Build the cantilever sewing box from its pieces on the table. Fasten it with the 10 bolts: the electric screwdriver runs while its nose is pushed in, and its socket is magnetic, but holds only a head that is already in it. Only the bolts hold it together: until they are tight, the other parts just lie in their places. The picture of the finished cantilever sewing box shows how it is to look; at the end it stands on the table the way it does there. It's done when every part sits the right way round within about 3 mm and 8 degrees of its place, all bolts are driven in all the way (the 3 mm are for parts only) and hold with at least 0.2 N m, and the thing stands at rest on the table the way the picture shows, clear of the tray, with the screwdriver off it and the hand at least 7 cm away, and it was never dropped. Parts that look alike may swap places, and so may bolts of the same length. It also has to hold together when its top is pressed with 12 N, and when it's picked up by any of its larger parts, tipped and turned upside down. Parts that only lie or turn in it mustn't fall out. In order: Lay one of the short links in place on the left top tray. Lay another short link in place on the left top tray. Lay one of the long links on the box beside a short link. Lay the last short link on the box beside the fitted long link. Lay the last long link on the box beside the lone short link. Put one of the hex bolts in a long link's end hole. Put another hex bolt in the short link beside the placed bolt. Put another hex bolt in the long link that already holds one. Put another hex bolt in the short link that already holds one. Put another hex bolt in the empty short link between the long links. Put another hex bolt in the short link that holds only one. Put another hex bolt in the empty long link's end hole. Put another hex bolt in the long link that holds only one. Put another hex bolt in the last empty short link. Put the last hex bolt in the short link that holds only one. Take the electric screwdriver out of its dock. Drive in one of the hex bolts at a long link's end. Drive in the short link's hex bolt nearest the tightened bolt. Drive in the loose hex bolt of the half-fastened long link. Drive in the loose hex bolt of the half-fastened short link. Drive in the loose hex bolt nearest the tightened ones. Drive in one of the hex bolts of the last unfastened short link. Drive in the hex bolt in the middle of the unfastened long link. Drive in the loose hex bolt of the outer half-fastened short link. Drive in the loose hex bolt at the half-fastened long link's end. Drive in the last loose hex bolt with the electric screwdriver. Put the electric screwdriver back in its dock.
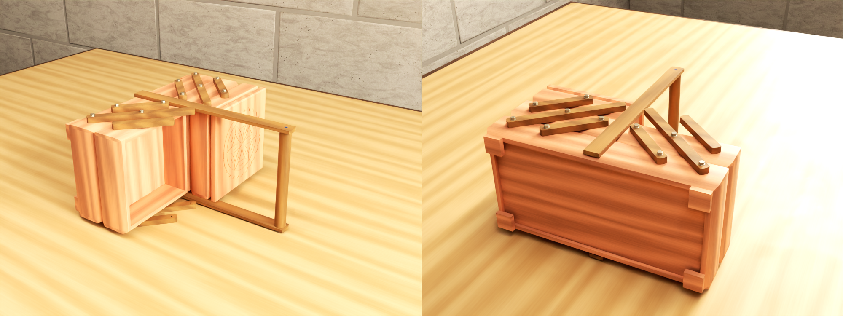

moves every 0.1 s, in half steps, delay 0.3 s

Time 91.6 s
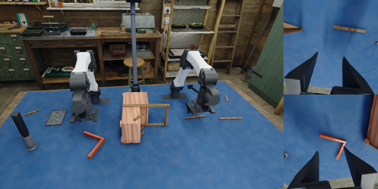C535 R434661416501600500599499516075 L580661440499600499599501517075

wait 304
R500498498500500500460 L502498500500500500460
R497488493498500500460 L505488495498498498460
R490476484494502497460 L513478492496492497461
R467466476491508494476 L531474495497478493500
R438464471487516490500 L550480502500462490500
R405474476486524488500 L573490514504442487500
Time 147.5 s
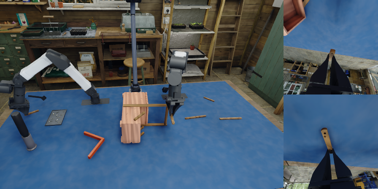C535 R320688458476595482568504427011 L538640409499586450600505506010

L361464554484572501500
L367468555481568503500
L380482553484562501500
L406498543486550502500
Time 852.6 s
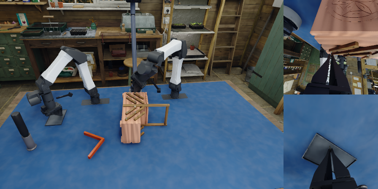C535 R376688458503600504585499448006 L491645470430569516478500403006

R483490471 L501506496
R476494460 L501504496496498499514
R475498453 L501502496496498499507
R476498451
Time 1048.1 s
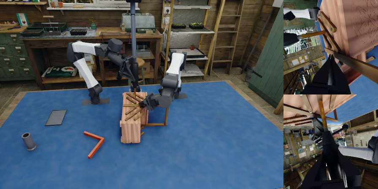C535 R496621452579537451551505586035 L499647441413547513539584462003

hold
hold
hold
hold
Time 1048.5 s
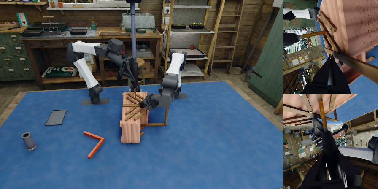C535 R496621452579537451551505586035 L499647441413547513539584462003

hold
hold
hold
hold
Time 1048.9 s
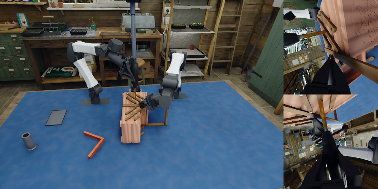C535 R496621452579537451551506586035 L499647441413547513539584462003

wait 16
R473554516
R482532509510500514500
R494502501504500503500
R505474497497500491500
R512450492490500484500
R514440490487500482500
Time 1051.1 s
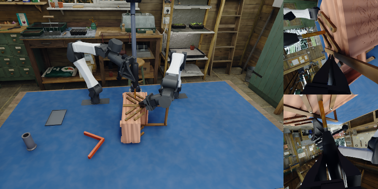C535 R496621452579537451551506586035 L499647441413547513539584462003

R516438488487500480500
R516434488
R516434488
R516440490488500484500
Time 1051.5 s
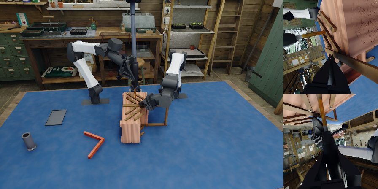C535 R496619452580536451551505586035 L499647441413547513539584462003

R513448494
R512450502491496490500
R509446510491492490500
R505452531493482493500
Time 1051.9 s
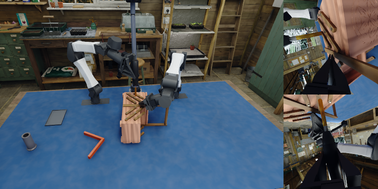C535 R497615452580533450551505586035 L499647441413547513539584462003

R501464553495472495500
R499478567496466497500
R499486565497466495500
R504486547495472493500
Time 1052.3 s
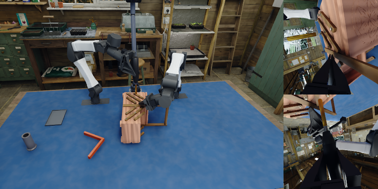C535 R497612453581532451550505587035 L499647441413547513539584462003

R512482528494480489500
R516480513492488487500
R517480505
R518476501
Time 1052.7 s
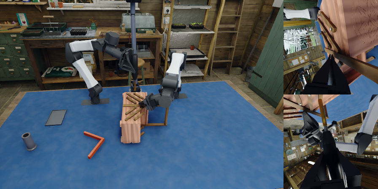C535 R496611461587533463538505592035 L499647441413547513539584462003

R518470499
hold
hold
R517458493
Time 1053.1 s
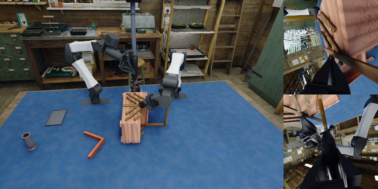C535 R495615465588536468533504594035 L499647441413547513539584462003

hold
hold
hold
hold
hold
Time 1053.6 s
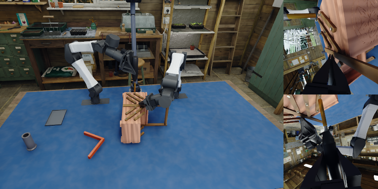C535 R496615465588535469532504595035 L499647441413547513539584462003

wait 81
R516458490
R518458489
R518460487
R520462487
R520462489
hold
R518464491
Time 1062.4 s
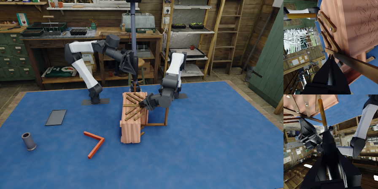C535 R496615465588535468532504595035 L499647441413547513539584462003

hold
hold
hold
hold
hold
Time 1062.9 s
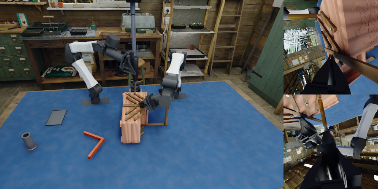C535 R496616464588535468533504594035 L499647441413547513539584462003

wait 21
R517462495
R517464497
R517466497
R515468494
R515466492
R515466492
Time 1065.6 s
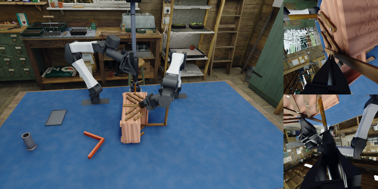C535 R496616464588535468532504595035 L499647441413547513539584462003

R513470494490498484500
R513474494492498487500
R513478494494498489500
R513482496495498491500
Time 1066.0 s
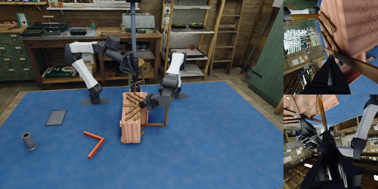C535 R496617465588535468532504595035 L499647441413547513539584462003

R513486496
R513488496495498493500
hold
hold
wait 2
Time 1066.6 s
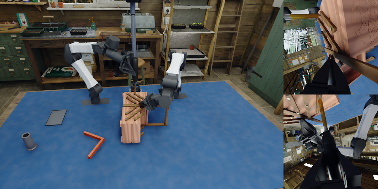C535 R496617464588534468532505595035 L499647441413547513539584462003

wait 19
R513482496
R515472494494498489500
R515462492492498485500
R513460494490498484500
R511462496
R511462498
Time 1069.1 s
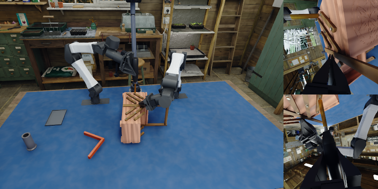C535 R496617465588535468532504595035 L499647441413547513539584462003

R509460495
hold
R511464496
R511466498
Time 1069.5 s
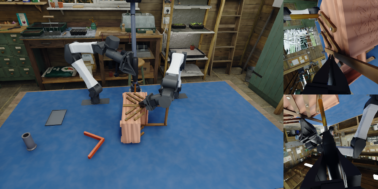C535 R496617465589534468532505595035 L499647441413547513539584462003

R511468498
hold
hold
hold
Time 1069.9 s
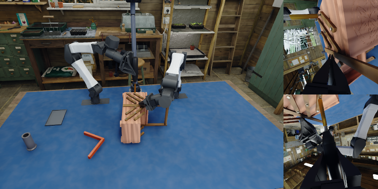C535 R496616465589533468532505595035 L499647441413547513539584462003

hold
hold
hold
hold
hold
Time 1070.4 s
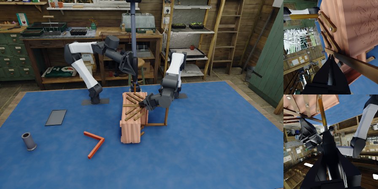C535 R496616465589533468532505595035 L499647441413547513539584462003

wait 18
R515466492
R518466489
R520468489
R518468489
R517470493
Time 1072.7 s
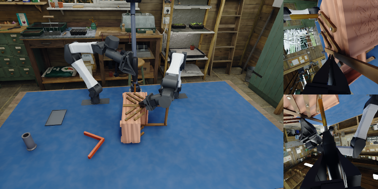C535 R496617465589534468532505595035 L499647441413547513539584462003

R515472494
R515476494492498487500
R513480496494498489500
R509486497495498491500
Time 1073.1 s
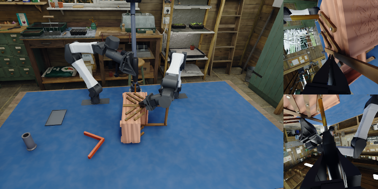C535 R496617464589534468532505595035 L499647441413547513539584462003

R506488499497498493500
R506488499497498495500
R504492499
hold
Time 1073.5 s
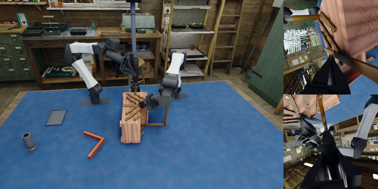C535 R497617464589533468532505595035 L499647441413547513539584462003

hold
hold
hold
hold
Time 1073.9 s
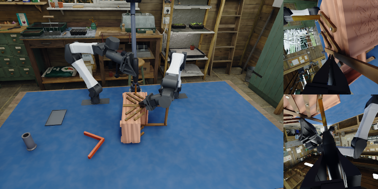C535 R497618463589533468532505594035 L499647441413547513539584462003

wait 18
R506490501
R508480499495498493500
R510470500494498489500
R511466498
R509466497
R504466499
R500464502
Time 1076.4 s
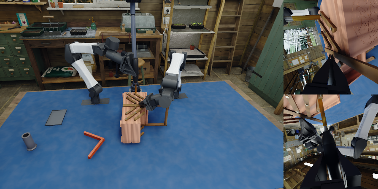C535 R497618464589533468532505595035 L499647441413547513539584462003

R500466502
R502468502
hold
R508474499
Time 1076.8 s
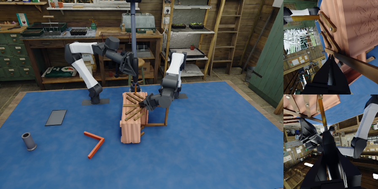C535 R496617464589533468532505595035 L499647441413547513539584462003

hold
hold
R509472495494500487500
hold
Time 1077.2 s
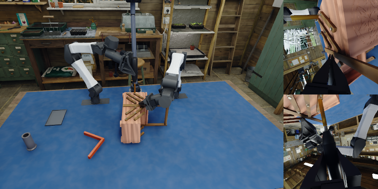C535 R495617465589533469532505595035 L499647441413547513539584462003

hold
hold
hold
hold
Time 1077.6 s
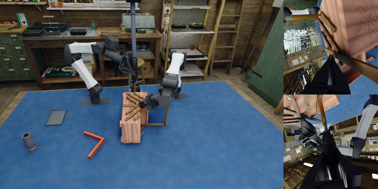C535 R495617465589533469532505595035 L499647441413547513539584462003

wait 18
R513470494
R518468491
R520468489
R520470489
R517472493
R515474494
R513478496
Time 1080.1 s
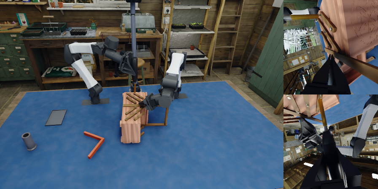C535 R496617464589533468532505595035 L499647441413547513539584462003

R511484496496498489500
R509488497495500493500
R506492499497500495500
R506490499499500496500
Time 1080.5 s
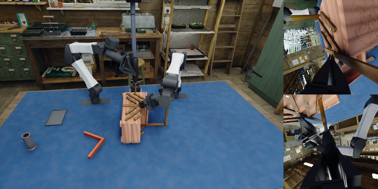C535 R496617464589532468532505595035 L499647441413547513539584462003

R505494497499500496500
R503496496
hold
hold
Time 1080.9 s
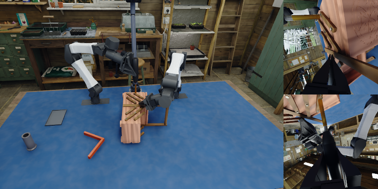C535 R497617464589532468532505595035 L499647441413547513539584462003

R504494501
hold
hold
R504494501500500498500
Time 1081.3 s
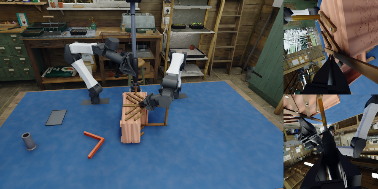C535 R496618464589532468532505595035 L499647441413547513539584462003

hold
hold
R502494498
hold
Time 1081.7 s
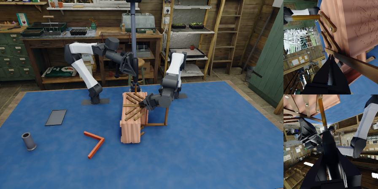C535 R497618464589532468532505595035 L499647441413547513539584462003

hold
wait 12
R504488499499500496500
R507474497495500491500
R509464497494498487500
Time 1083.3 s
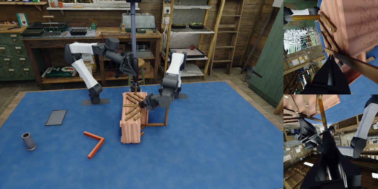C535 R497618464589532468532505595035 L499647441413547513539584462003

R511464496
R511462498
R506462501
R504462503
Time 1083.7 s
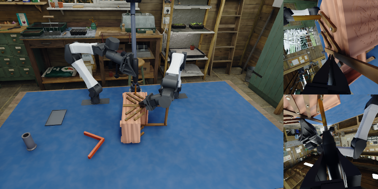C535 R496618464589533468532505595035 L499647441413547513539584462003

R502466502
hold
R506472501
R508474499
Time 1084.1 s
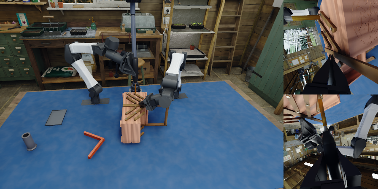C535 R496617464589532468532505595035 L499647441413547513539584462003

hold
hold
hold
hold
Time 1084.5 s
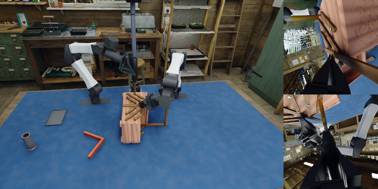C535 R495617464589532468532505595035 L499647441413547513539584462003

hold
hold
hold
hold
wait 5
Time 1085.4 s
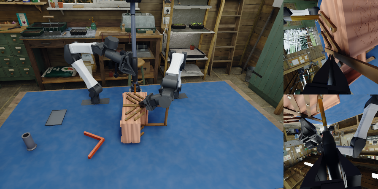C535 R495617464589532468532505595035 L499647441413547513539584462003

hold
hold
hold
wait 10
R512472498
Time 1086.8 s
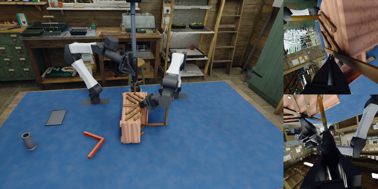C535 R495617464589532468532505595035 L499647441413547513539584462003

R514472498
hold
R515474496
R513476496
R513478496
R511482496496500489500
R509488497497500491500
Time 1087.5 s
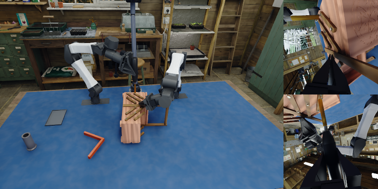C535 R496617464589532468532505595035 L499647441413547513539584462003

R507492497497500493500
R504496499499500496500
R504496499499500496500
R502498500500500498500
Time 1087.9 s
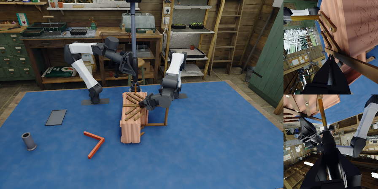C535 R496617464589532468532505595035 L499647441413547513539584462003

hold
hold
hold
R502498500
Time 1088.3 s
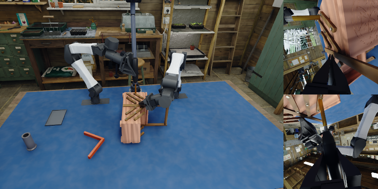C535 R496618464589531468532506595035 L499647441413547513539584462003

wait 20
R504494501
R506482499497500493500
R509474497495500491500
R511470496
R509468495
R507466497
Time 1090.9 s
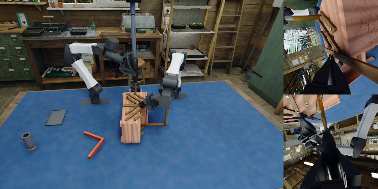C535 R496618464589531468532506595035 L499647441413547513539584462003

R502466498
hold
R504472499496500489500
hold
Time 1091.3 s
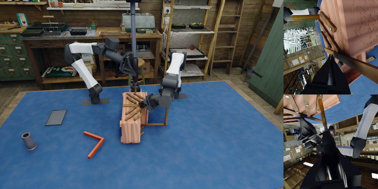C535 R496617464589532468531505595035 L499647441413547513539584462003

R507474497
hold
hold
hold
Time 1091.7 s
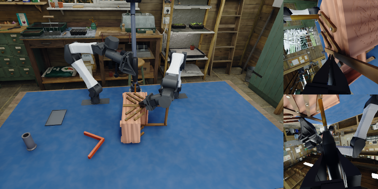C535 R496617465589532469531505595035 L499647441413547513539584462003

hold
hold
hold
hold
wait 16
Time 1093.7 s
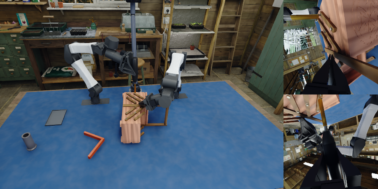C535 R496617465589532469531505595035 L499647441413547513539584462003

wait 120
R509470495
R509458493
R509448493
R509442493498502489500
R511444494498504489500
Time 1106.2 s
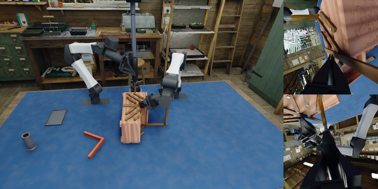C535 R496617465589532468532505595035 L499647441413547513539584462003

R511458494498504489500
R511470494496504487500
R511478496
R511482498
